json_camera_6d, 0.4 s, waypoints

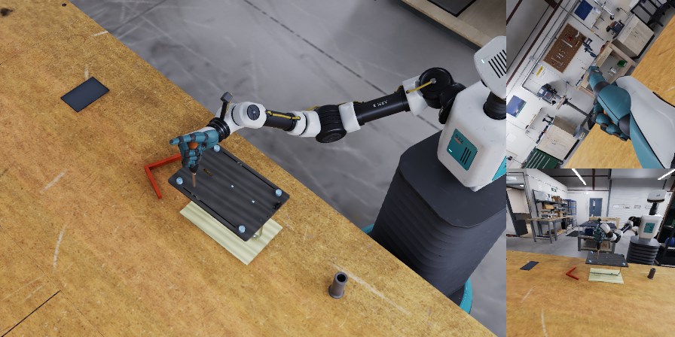R -159 -10 1607, 2 76 -64, -100 -3 -8, 0, tips 55 100 78, 22 31 65, 5 28 63, -11 30 66, -28 38 71. Base. Camera 1703, 5 -58 -81
{"arm": {"position": [-0.159, -0.010, 1.607], "rotation": [0.081, -0.644, -0.761, -0.996, -0.034, -0.078], "gripper": 0.000, "thumb": [0.055, 0.100, 0.078], "index": [0.022, 0.031, 0.065], "middle": [0.005, 0.028, 0.063], "ring": [-0.011, 0.030, 0.066], "little": [-0.028, 0.038, 0.071]}, "base": [0.000, 0.000, 0.000]}

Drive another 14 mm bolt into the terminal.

{"arm": {"position": [-0.167, 0.011, 1.614], "rotation": [0.078, -0.631, -0.772, -0.997, -0.035, -0.073], "gripper": 0.000, "thumb": [0.054, 0.100, 0.078], "index": [0.022, 0.035, 0.062], "middle": [0.005, 0.033, 0.058], "ring": [-0.011, 0.032, 0.061], "little": [-0.028, 0.038, 0.069]}, "base": [0.000, 0.000, 0.000]}
